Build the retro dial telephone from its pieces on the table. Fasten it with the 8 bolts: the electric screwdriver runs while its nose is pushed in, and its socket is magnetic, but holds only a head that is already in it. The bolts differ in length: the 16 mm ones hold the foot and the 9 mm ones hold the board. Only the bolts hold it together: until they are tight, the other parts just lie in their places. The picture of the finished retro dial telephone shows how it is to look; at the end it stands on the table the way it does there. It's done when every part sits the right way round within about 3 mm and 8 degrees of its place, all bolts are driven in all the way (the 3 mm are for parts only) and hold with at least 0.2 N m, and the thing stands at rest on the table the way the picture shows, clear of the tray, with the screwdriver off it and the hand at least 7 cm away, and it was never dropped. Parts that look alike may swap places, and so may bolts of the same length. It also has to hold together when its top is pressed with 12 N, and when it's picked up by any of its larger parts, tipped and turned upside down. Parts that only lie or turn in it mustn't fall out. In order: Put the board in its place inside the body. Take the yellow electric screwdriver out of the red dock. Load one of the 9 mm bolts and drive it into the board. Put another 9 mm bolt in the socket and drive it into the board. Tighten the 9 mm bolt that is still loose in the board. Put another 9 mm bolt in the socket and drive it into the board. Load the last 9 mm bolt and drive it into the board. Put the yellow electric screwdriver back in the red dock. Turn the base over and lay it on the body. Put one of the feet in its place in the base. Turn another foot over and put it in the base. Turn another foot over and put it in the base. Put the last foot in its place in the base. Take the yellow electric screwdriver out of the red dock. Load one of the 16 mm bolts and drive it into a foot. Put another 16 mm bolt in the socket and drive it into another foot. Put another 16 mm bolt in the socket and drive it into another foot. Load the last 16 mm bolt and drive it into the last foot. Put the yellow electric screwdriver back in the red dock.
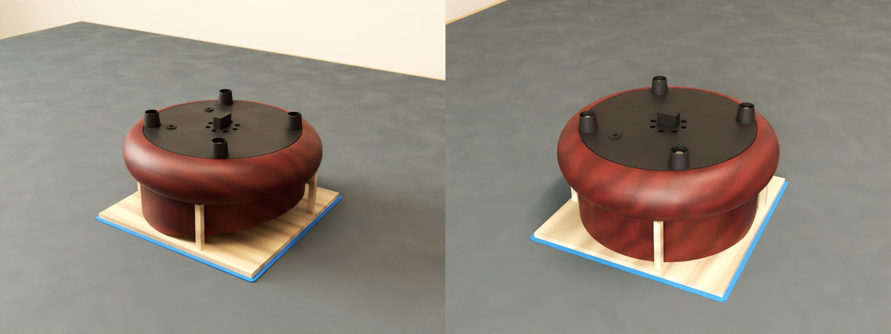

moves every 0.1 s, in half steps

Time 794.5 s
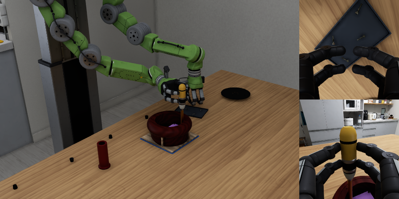C525 R528663613544500410410500456022t518480645i518518645m482519645r482481645e430633662 L548702673500600500474500596011t519513630i518487631m482486630r482513630e483623713

hold
hold
hold
hold
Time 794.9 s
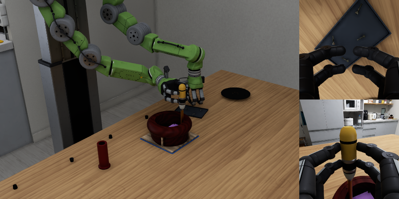C525 R528663613544500410410500456022t518480645i518518645m482519645r482481645e430633662 L548702673500600500474500596011t519513630i518487631m482486630r482513630e483623713

hold
hold
hold
hold
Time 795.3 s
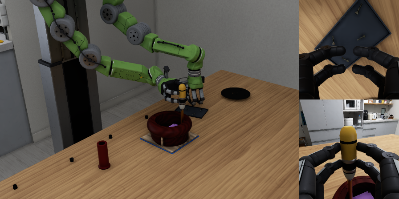C525 R528663613544500410410500456022t518480645i518518645m482519645r482481645e430633662 L548702673500600500474500596011t519513630i518487631m482486630r482513630e483623713

hold
hold
hold
hold
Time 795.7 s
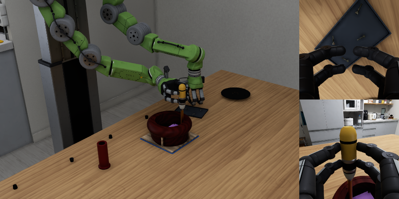C525 R528663613544500410410500456022t518480645i518518645m482519645r482481645e430633662 L548702673500600500474500596011t519513630i518487631m482486630r482513630e483623713

hold
hold
hold
hold
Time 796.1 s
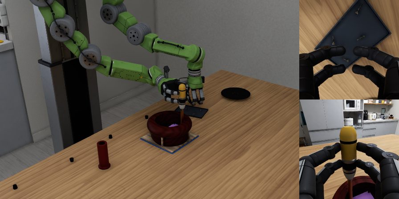C525 R528663613544500410410500456022t518480645i518518645m482519645r482481645e430633662 L548702673500600500474500596011t519513630i518487631m482486630r482513630e483623713

hold
hold
hold
hold
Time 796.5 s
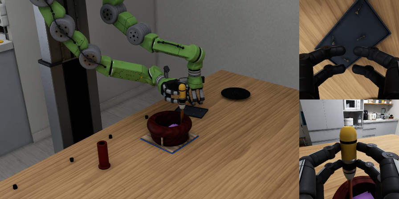C525 R528663613544500410410500456022t518480645i518518645m482519645r482481645e430633662 L548702673500600500474500596011t519513630i518487631m482486630r482513630e483623713

hold
hold
hold
hold
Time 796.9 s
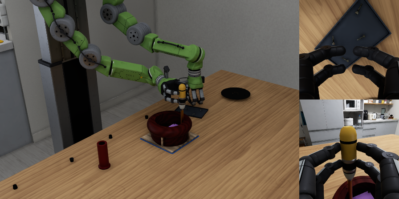C525 R528663613544500410410500456022t518480645i518518645m482519645r482481645e430633662 L548702673500600500474500596011t519513630i518487631m482486630r482513630e483623713

hold
R496504500
R496500500
R496496498
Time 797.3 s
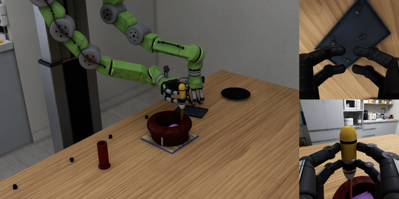C525 R528662613544500410410500456022t518481645i518519645m482519645r482481645e429633662 L548702673500600500474500596011t519513630i518487631m482486630r482513630e483623713

R496496498i500460476
R496496498
Rm500460476
hold
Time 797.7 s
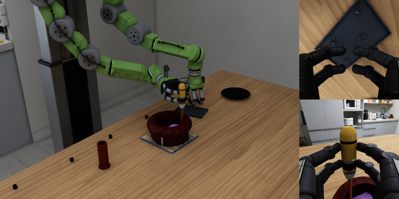C525 R527662613544501410410500456022t518480645i518518645m482519645r482481645e428633662 L548702673500600500474500596011t519513630i518487631m482486630r482513630e483623713

hold
hold
hold
R497498501
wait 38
R496498498
hold
hold
hold
hold
hold
hold
hold
hold
hold
hold
hold
hold
hold
hold
R496500500i499460476
Ri499460476m499460476
Ri499460476m499460476
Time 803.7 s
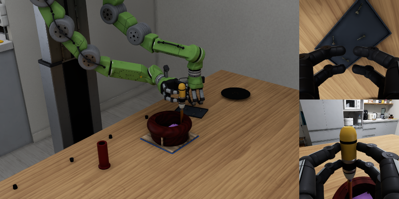C525 R527662613544501410410500456022t518480645i518518645m482519645r482481645e428633662 L548702673500600500474500596011t519513630i518487631m482486630r482513630e483623713

Ri499460476m499460476
R497502501i499460476m499460476
Ri499460476m499460476
Ri499460476m499460476r499541476
R496502498i499460476
Ri499460476
Ri499460476m499460476r499541476
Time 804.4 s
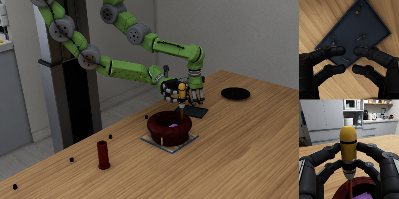C525 R527662613544501410410500456022t518480645i518518645m482519645r482481645e429633662 L548702673500600500474500596011t519513630i518487631m482486630r482513630e483623713

Ri499460476m499460476r499541476
Ri499460476m499460476r499541476
Ri499460476m499460476r499541476
Ri499460476m499460476r499541476
Ri499460476m499460476r499541476
Ri499460476m499460476r499541476
Ri499460476m499460476r499541476
Ri499460476m499460476r499541476
Ri499460476m499460476r499541476
Ri499460476m499460476r499541476
Ri499460476m499460476r499541476
Ri499460476m499460476r499541476
Ri499460476m499460476r499541476
Ri499460476m499460476r499541476
Ri499460476m499460476r499541476
Ri499460476m499460476r499541476
Ri499460476m499460476r499541476
Ri499460476m499460476r499541476
Ri499460476m499460476r499541476
Ri499460476m499460476r499541476
Ri499460476m499460476r499541476
Ri499460476m499460476r499541476
Ri499460476m499460476r499541476
Ri499460476m499460476r499541476
Ri499460476m499460476r499541476
Ri499460476m499460476r499541476
Ri499460476m499460476r499541476
Ri499460476m499460476r499541476
Ri499460476m499460476r499541476
Ri499460476m499460476r499541476
Ri499460476m499460476r499541476
Ri499460476m499460476r499541476
Ri499460476m499460476r499541476
Ri499460476m499460476r499541476
Ri499460476m499460476r499541476
Ri499460476m499460476r499541476
Ri499460476m499460476r499541476
Ri499460476m499460476r499541476
Ri499460476m499460476r499541476
Ri499460476m499460476r499541476
Ri499460476m499460476r499541476
Ri499460476m499460476r499541476
Ri499460476m499460476r499541476
Ri499460476m499460476r499541476
Ri499460476m499460476r499541476
Ri499460476m499460476r499541476
Ri499460476m499460476r499541476
Ri499460476m499460476r499541476
Ri499460476m499460476r499541476
Ri499460476m499460476r499541476
Ri499460476m499460476r499541476
Ri499460476m499460476r499541476
Ri499460476m499460476r499541476
Ri499460476m499460476r499541476
Ri499460476m499460476r499541476
Ri499460476m499460476r499541476
Ri499460476m499460476r499541476
Ri499460476m499460476r499541476
Ri499460476m499460476r499541476
Ri499460476m499460476r499541476
Ri499460476m499460476r499541476
Ri499460476m499460476r499541476
R496500500i499460476m499460476r499541476
R496496500i499460476m499460476r499541476
R497494501i499460476m499460476r499541476
R498494499i499460476m499460476r499541475
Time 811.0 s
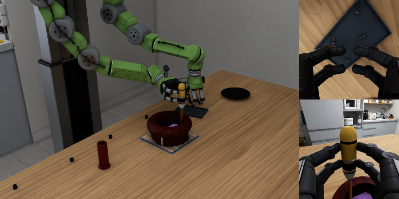C525 R527662613544501410410500456022t518480645i518518645m482519645r482481645e428633662 L548702673500600500474500596011t519513630i518487631m482486630r482513630e483623713

Ri499460476m499460476r499541475
R496496498i499460476m499460476r499541476
R496498498i499460476m499460476r499541476
R497500501i499460476m499460476r499541475
R497500501i499460476m499460476r499541475
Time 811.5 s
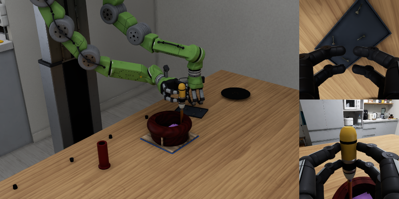C525 R527662613544501410410500456022t518480645i518518645m482519645r482481645e428633662 L548702673500600500474500596011t519513630i518487631m482486630r482513630e483623713

R498500499i499460476m499460476r499541475
Ri499460476m499460476r499541476
R498500499i499460476m499460476r499541476
R496502500i499460476m499460476r499541476
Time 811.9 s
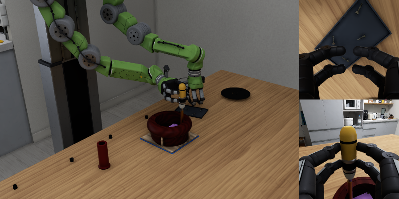C525 R528662613544501410410500456022t518480645i518518645m482519645r482481645e429633662 L548702673500600500474500596011t519513630i518487631m482486630r482513630e483623713

R496502500i499460476m499460476r499541475
Ri499460476m499460476r499541475
Ri499460476m499460476r499541475
Ri499460476m499460476r499541476
Ri499460476m499460476r499541476
Ri499460476m499460476r499541475
Ri499460476m499460476r499541475
Ri499460476m499460476r499541475
Ri499460476m499460476r499541476
Ri499460476m499460476r499541476
Ri499460476m499460476r499541475
Ri499460476m499460476r499541475
Ri499460476m499460476r499541475
Ri499460476m499460476r499541476
Ri499460476m499460476r499541476
Ri499460476m499460476r499541475
Ri499460476m499460476r499541475
Ri499460476m499460476r499541475
Ri499460476m499460476r499541476
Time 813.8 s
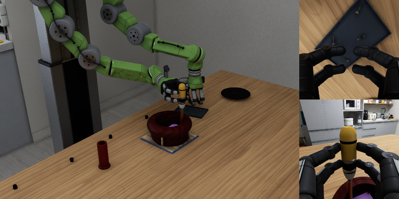C525 R528662613544501410410500456022t518480645i518518645m482519645r482481645e429633662 L548702673500600500474500596011t519513630i518487631m482486630r482513630e483623713

Ri499460476m499460476r499541476
Ri499460476m499460476r499541475
Ri499460476m499460476r499541475
Ri499460476m499460476r499541475
Ri499460476m499460476r499541475
Ri499460476m499460476r499541475
Ri499460476m499460476r499541475
Ri499460476m499460476r499541475
Ri499460476m499460476r499541475
Ri499460476m499460476r499541475
Ri499460476m499460476r499541475
Ri499460476m499460476r499541475
Ri499460476m499460476r499541475
Rt501527486i499460475m499460476r499541475
Ri499460475m499460476r499541475
Ri499460476m499460476r499541476
Ri499460476m499460476r499541476
Ri499460476m499460476r499541476
Ri499460476m499460477r499541476
Ri499460476m499460477r499541476
Ri499460476m499460477r499541476
Ri499460476m499460476r499541476
Ri499460476m499460476r499541476
Ri499460475m499460476r499541475
Rt499527487i499460476m499460477r499541476
Ri499460476m499460477r499541476
Ri499460475m499460476r499541475
Ri499460475m499460476r499541475
Ri499460476m499460476r499541475
Ri499460476m499460476r499541475
Ri499460476m499460477r499541476
Ri499460475m499460476r499541475
Ri499460475m499460476r499541475
Ri499460475m499460476r499541475
Ri499460476m499460476r499541475
Ri499460476m499460476r499541475
Ri499460476m499460477r499541476
Ri499460475m499460476r499541475
Ri499460475m499460476r499541475
Ri499460475m499460476r499541475
Ri499460476m499460477r499541476
Ri499460476m499460477r499541476
Ri499460475m499460476r499541475
Ri499460475m499460476r499541475
Ri499460475m499460476r499541475
Ri499460476m499460477r499541476
Ri499460476m499460477r499541476
Ri499460475m499460476r499541475
Ri499460475m499460476r499541475
Ri499460475m499460476r499541475
Ri499460476m499460477r499541476
Ri499460476m499460477r499541476
Ri499460475m499460476r499541475
Ri499460475m499460476r499541475
R496498498i499460475m499460476r499541475
R496494498i499460476m499460477r499541476
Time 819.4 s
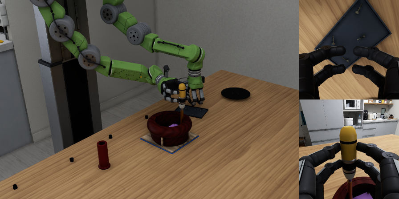C525 R527662613544501410410500456022t518480645i518518645m482519645r482481645e429633662 L548702673500600500474500596011t519513630i518487631m482486630r482513630e483623713

R498492499i499460476m499460477r499541476
R498492499i499460475m499460476r499541475
Ri499460475m499460476r499541475
Ri499460475m499460476r499541475
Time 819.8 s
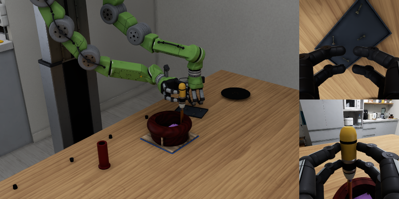C525 R528661613544501410410500456022t518480645i518518645m482519645r482481645e428633662 L548702673500600500474500596011t519513630i518487631m482486630r482513630e483623713

R497498501i499460476m499460477r499541476
R497500501i499460476m499460477r499541476
R497502501i499460475m499460476r499541475
Ri499460475m499460476r499541475
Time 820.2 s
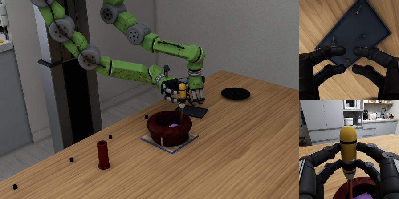C525 R528662613544501410410500456022t518480645i518518645m482519645r482481645e428633662 L548702673500600500474500596011t519513630i518487631m482486630r482513630e483623713

R497500501i499460475m499460476r499541475
R497500501i499460476m499460477r499541476
Ri499460476m499460477r499541476
Rt501527486i499460475m499460476r499541475
Ri499460475m499460476r499541475
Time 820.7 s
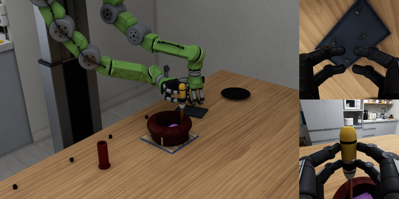C525 R528662613544501410410499456022t519480645i518518645m482519645r482481645e429633662 L548702673500600500474500596011t519513630i518487631m482486630r482513630e483623713

Ri499460475m499460476r499541475
Ri499460476m499460477r499541476
Ri499460476m499460477r499541476
Ri499460476m499460477r499541476
Ri499460475m499460476r499541475
Ri499460475m499460476r499541475
Ri499460476m499460477r499541476
Ri499460476m499460477r499541476
Ri499460476m499460477r499541476
Ri499460475m499460476r499541475
Ri499460475m499460476r499541475
Ri499460476m499460477r499541476
Ri499460476m499460477r499541476
Ri499460476m499460477r499541476
Ri499460475m499460476r499541475
Ri499460475m499460476r499541475
Rt499527487i499460476r499541476
Ri499460476r499541476
Ri499460476r499541476
Rm499460476r499541475
Rm499460476r499541475
Rm499460476r499541475
Rm499460476r499541475
Rm499460476r499541475
Rm499460476r499541475
Rm499460476r499541475
Rm499460476r499541475
Rm499460476r499541475
Rm499460476r499541475
Ri499460475m499460476r499541475
Ri499460475m499460476r499541475
Ri499460475m499460476r499541475
Ri499460476m499460477r499541476
Ri499460476m499460477r499541476
Ri499460475m499460476r499541475
Ri499460475m499460476r499541475
Ri499460475m499460476r499541475
Ri499460476m499460477r499541476
Ri499460476m499460477r499541476
Ri499460475m499460476r499541475
Ri499460475m499460476r499541475
Ri499460475m499460476r499541475
Ri499460476m499460477r499541476
Ri499460476m499460477r499541476
Ri499460475m499460476r499541475
Ri499460475m499460476r499541475
Ri499460475m499460476r499541475
Ri499460476m499460477r499541476
Ri499460476m499460477r499541476
Ri499460475m499460476r499541475
Rt501527486i499460475m499460476r499541475
Ri499460475m499460476r499541475
Ri499460476m499460477r499541476
Ri499460476m499460477r499541476
Ri499460476m499460477r499541476
Ri499460475m499460476r499541475
Ri499460475m499460476r499541475
Ri499460476m499460477r499541476
Ri499460476m499460477r499541476
Ri499460476m499460477r499541476
Ri499460475m499460476r499541475
Ri499460475m499460476r499541475
Rt499527487i499460476r499541476
Ri499460476m499460477r499541476
Ri499460476
Rm499460476r499541475
Rm499460476r499541475
Rm499460476r499541475
Rm499460476r499541475
Rm499460476r499541475
Rm499460476r499541475
Rm499460476r499541475
Rm499460476r499541475
Rm499460476r499541475
Rm499460476r499541475
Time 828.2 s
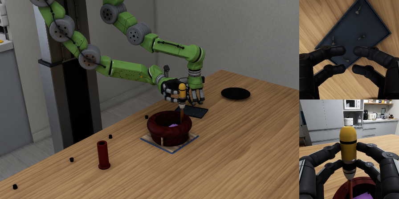C525 R528662613544501410410500456022t518480645i518518645m482519645r482481645e429633662 L548702673500600500474500596011t519513630i518487631m482486630r482513630e483623713

Ri499460475m499460476r499541475
Ri499460475m499460476r499541475
Ri499460476m499460477r499541476
Ri499460476m499460477r499541476
Ri499460475m499460476r499541475
Ri499460475m499460476r499541475
Ri499460475m499460476r499541475
Ri499460476m499460477r499541476
Ri499460476m499460477r499541476
Ri499460475m499460476r499541475
Ri499460475m499460476r499541475
Ri499460475m499460476r499541475
Ri499460476m499460477r499541476
Ri499460476m499460477r499541476
Ri499460475m499460476r499541475
Ri499460475m499460476r499541475
Ri499460475m499460476r499541475
Ri499460476m499460477r499541476
Ri499460476m499460477r499541476
Ri499460475m499460476r499541475
Ri499460475m499460476r499541475
Ri499460475m499460476r499541475
Ri499460476m499460477r499541476
Ri499460476m499460477r499541476
Rt501527486i499460475m499460476r499541475
Ri499460475m499460476r499541475
Ri499460475m499460476r499541475
Ri499460476m499460477r499541476
Ri499460476m499460477r499541476
Ri499460476m499460477r499541476
Ri499460475m499460476r499541475
Ri499460475m499460476r499541475
Ri499460476m499460477r499541476
Ri499460476m499460477r499541476
Ri499460476m499460477r499541476
Ri499460475m499460476r499541475
Ri499460475m499460476r499541475
Rt499527487i499460476m499460477
Ri499460476m499460477
Ri499460476m499460477
Rm499460476r499541475
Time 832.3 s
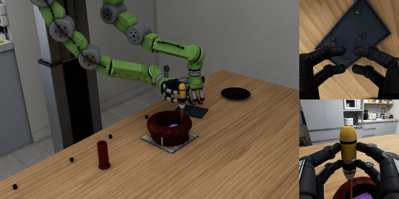C525 R528662613544501410410500456022t518480645i518518645m482519645r482481645e429633662 L548702673500600500474500596011t519513630i518487631m482486630r482513630e483623713

Rm499460476r499541475
Rm499460476r499541475
Rm499460476r499541475
Rm499460476r499541475
Rm499460476r499541475
Rm499460476r499541475
Rm499460476r499541475
Ri499460475m499460476r499541475
R496502498i499460475m499460476r499541475
R496504498m499460476r499541475
Ri499460476m499460477r499541476
R498504499i499460476m499460477r499541476
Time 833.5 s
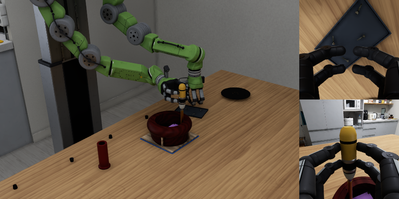C525 R528662613544501410410500456022t518480645i518518645m482519645r482481645e429633662 L548702673500600500474500596011t519513630i518487631m482486630r482513630e483623713

Ri499460475m499460476r499541475
R496504498i499460475m499460476r499541475
R496506500i499460475m499460476r499541475
Ri499460476m499460477r499541476
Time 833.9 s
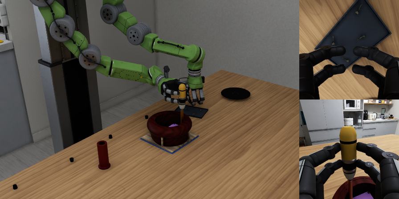C525 R528663613544501410410500456022t518480645i518518645m482519645r482481645e429633662 L548702673500600500474500596011t519513630i518487631m482486630r482513630e483623713

Ri499460476m499460477r499541476
Ri499460475m499460476r499541475
Ri499460475m499460476r499541475
Ri499460475m499460476r499541475
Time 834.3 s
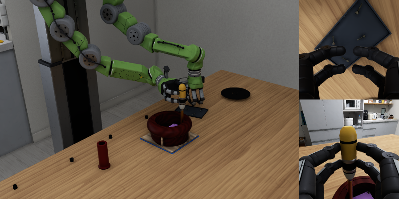C525 R528663613544500410410500456022t518480645i518518645m482519645r482481645e429633662 L548702673500600500474500596011t519513630i518487631m482486630r482513630e483623713

Ri499460476m499460477r499541476
R496506498i499460476m499460477r499541476
Ri499460475m499460476r499541475
Ri499460475m499460476r499541475
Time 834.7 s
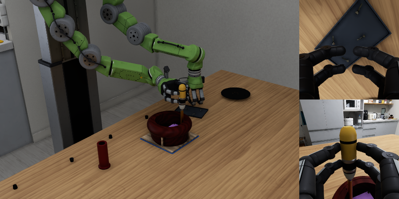C525 R528663613544500410410500456022t518480645i518518645m482519645r482481645e429633662 L548702673500600500474500596011t519513630i518487631m482486630r482513630e483623713

Ri499460475m499460476r499541475
Ri499460476m499460477r499541476
Ri499460476m499460477r499541476
Ri499460475m499460476r499541475
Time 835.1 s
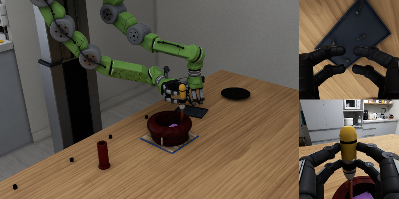C525 R528663613544501410410500456022t518480645i518518645m482519645r482481645e429633662 L548702673500600500474500596011t519513630i518487631m482486630r482513630e483623713

Ri499460475m499460476r499541475
Ri499460475m499460476r499541475
Ri499460476m499460477r499541476e513482501
Ri499460476m499460477r499541476 Le501498498
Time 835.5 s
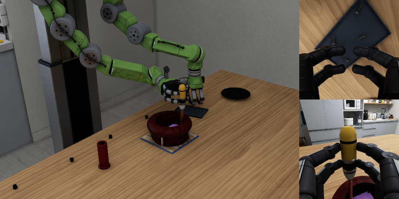C525 R528663613544500410410500456022t518480645i518518645m482519645r482481645e430631662 L548702673500600500474500596011t519513630i518487631m482486630r482513630e483623713

R498504499i499460475m499460476r499541475
R496506498i499460475m499460476r499541475
R496504500i499460475m499460476r499541475
R496506500i499460476m499460477r499541476
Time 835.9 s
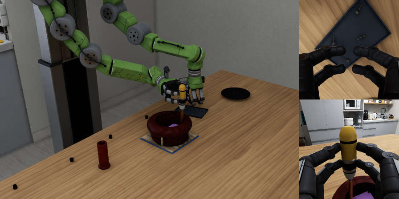C525 R528663613544501410410500456022t518480645i518518645m482519645r482481645e430631662 L548702673500600500474500596011t519513630i518487631m482486630r482513630e483623713

Ri499460476m499460477r499541476
R496506498t501527486i499460475m499460476r499541475
Ri499460475m499460476r499541475
Ri499460475m499460476r499541475
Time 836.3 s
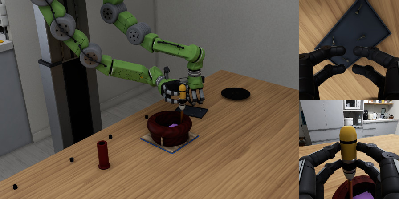C525 R528663613544500410410499456022t519480645i518518645m482519645r482481645e431631662 L548702673500600500474500596011t519513630i518487631m482486630r482513630e483623713

R496506498i499460476m499460477r499541476
Ri499460476m499460477r499541476
Ri499460476m499460477r499541476
Ri499460475m499460476r499541475
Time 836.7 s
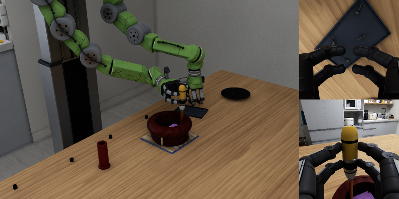C525 R528664613544500410410500456021t519484643i518522647m482522647r482484643e431631662 L548702673500600500474500596011t519513630i518487631m482486630r482513630e483623713

R495506498500502500500t499523489i499455470m499456471r499537479
R495508498t499521491i499453468m499454469r499535482
Ri499455470m499455471r499536481
Rt500524489i499457472m499457473r499538479
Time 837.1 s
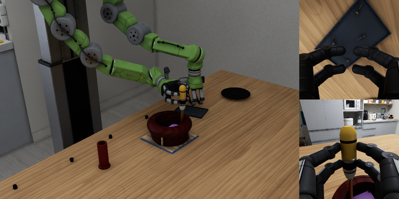C525 R528664613544500410410500456022t519480645i518518645m482519645r482481645e431631662 L548702673500600500474500596011t519513630i518487631m482486630r482513630e483623713

Rt500527487i499459474m499459474r499540476
Ri499461476m499461476r499541475
Ri499461476m499461476r499541475
Ri499461476m499461476r499541475
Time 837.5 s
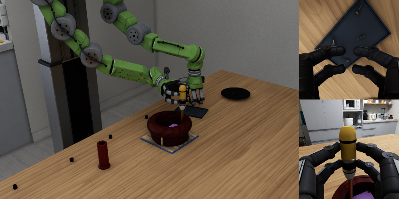C525 R528664613543500410410500457022t519480646i518518645m482519645r482480646e431631662 L548702673500600500474500596011t519513630i518487631m482486630r482513630e483623713

Ri499461476m499461476r499541475
Ri499461476m499461476r499541475
Ri499461476m499461476r499541475
Ri499461476m499461476r499541475
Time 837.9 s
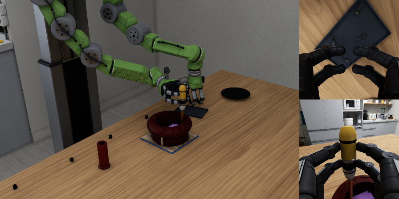C525 R528664613543500410410499457022t519480646i518518645m482519645r482480646e431631662 L548702673500600500474500596011t519513630i518487631m482486630r482513630e483623713

Ri499461476m499461476r499541475
Ri499461476r499541475
Ri499461476m499461477r499541475
Ri499461476m499461477r499541475
Ri499461476m499461477r499541475
Ri499461476r499541475
Ri499461476m499461477r499541475
Ri499461476m499461477r499541475
Ri499461476m499461477r499541475
Ri499461476m499461477r499541475
Rt500528486m499461477r499541475
Rm499461477r499541475
Rm499461477r499541475
Rm499461477r499541475
hold
hold
hold
hold
hold
hold
Ri500461477
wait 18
Rr500541474
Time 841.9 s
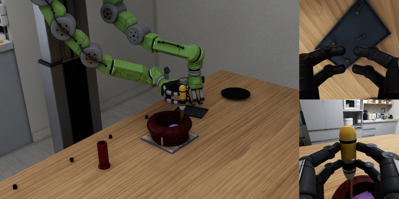C525 R528664613543500410410499457022t519480646i518518645m482519645r482480646e431631662 L548702673500600500474500596011t519513630i518487631m482486630r482513630e483623713

hold
hold
hold
hold
